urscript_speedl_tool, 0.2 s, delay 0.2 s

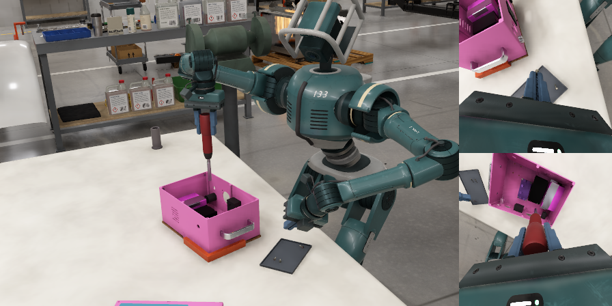R -94 526 1488, 0 100 -1, -94 0 34, 34. L 130 751 1299, -40 70 59, 91 40 15, 2. Base. Camera 833, -2 38 93, 100 5 0

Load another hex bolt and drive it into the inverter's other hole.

speedl(in_tool([0.004, -0.216, -0.023, 0.00, 0.00, 0.00]), a=5) # right
rq_move(254) # right
speedl(in_tool([0.133, 0.049, 0.029, 0.29, 1.04, -0.93]), a=5) # left
rq_move(255) # left
set_base([0.000, 0.000, 0.00])
